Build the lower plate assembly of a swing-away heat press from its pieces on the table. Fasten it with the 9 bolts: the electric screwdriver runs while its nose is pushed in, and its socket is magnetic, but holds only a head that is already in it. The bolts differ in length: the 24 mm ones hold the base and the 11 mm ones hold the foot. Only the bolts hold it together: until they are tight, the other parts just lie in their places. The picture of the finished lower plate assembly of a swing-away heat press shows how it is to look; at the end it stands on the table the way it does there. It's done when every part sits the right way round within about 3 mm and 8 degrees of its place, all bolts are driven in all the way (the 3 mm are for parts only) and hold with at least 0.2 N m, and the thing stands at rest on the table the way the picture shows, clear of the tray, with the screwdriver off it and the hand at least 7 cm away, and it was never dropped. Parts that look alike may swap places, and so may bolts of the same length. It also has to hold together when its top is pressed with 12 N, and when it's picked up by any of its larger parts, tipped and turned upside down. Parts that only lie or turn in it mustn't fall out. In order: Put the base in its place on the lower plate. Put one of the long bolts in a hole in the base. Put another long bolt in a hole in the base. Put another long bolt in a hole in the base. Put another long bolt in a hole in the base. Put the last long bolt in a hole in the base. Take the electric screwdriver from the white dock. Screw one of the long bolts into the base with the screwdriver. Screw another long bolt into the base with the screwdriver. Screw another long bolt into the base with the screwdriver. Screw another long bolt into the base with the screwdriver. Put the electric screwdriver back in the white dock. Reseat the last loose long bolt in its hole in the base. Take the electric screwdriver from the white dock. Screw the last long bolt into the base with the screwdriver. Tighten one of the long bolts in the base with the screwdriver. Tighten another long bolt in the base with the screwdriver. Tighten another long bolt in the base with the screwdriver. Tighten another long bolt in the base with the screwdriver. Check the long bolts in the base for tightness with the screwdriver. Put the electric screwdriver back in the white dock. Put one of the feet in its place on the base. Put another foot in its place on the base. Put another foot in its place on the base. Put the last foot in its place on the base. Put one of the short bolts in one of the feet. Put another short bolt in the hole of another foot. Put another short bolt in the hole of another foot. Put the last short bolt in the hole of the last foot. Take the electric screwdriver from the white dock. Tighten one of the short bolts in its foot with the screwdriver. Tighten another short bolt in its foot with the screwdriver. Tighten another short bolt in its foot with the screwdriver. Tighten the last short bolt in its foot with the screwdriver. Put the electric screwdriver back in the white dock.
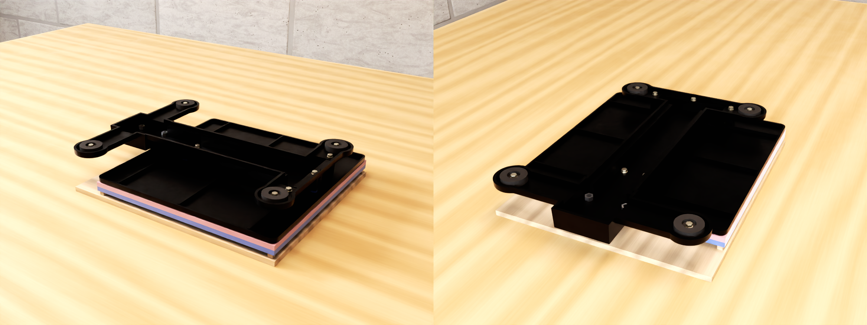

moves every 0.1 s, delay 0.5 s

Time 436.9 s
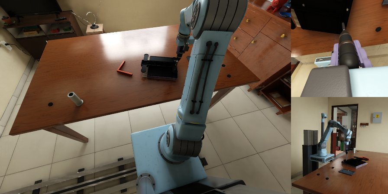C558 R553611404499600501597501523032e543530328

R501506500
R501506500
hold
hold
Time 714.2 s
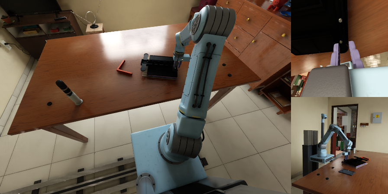C558 R555640405500600494600500501022e552542341

R500500500501475501500
R500500500501474501500
R501500499500474502500
R500500499500475501500
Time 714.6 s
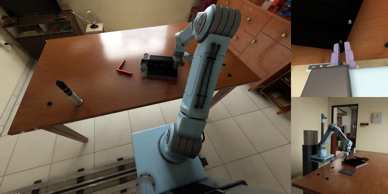C558 R555640405501600496590501543012e555542340

R500500499500475501500
R500500500500475501500
R500500499500475502500
R499500499500477501500
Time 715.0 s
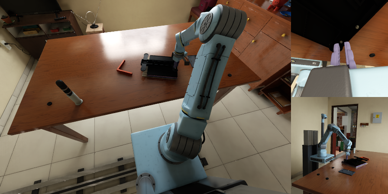C558 R555640405501600497567502574012e559542340

R500501499500479501500
R500503500500486501500e509504501
R501505500
R500505500500499500500
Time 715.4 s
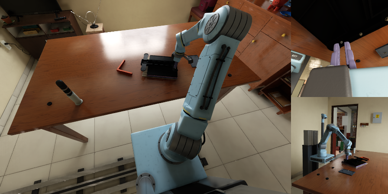C558 R555640405500600497535503594012e562543339

hold
hold
R500500500
hold
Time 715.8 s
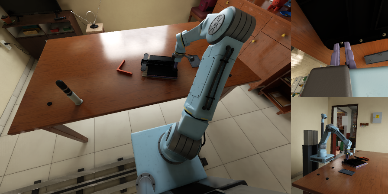C558 R555642405500600497515503599012e565544339

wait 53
R500501500
R500502500
R500503500
R500503500
R500503500
hold
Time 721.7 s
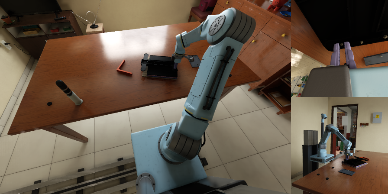C558 R555642405500600497514503599012e565545340

R500501500
R500501500
hold
R500501501
